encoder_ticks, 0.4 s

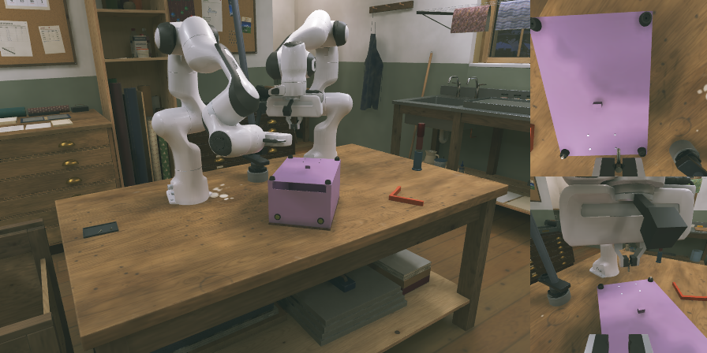R joints 10 8 -15 128 60 109 -144, 457 -201 319, -49 86 -13, 87 50 0, 16. L joints 41 -1 11 120 0 60 2, 400 -64 330, 2 0 -100, -76 -65 -1, 6. Camera 1519 -845 592, -82 48 -32, 51 86 -3
2163,2139,1874,3506,2730,3286,406,16,2513,2039,2168,3413,2043,2734,2073,6

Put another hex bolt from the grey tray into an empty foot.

2132,2175,1770,3486,2621,3371,327,11,2522,1919,2201,3610,2056,2637,2338,0
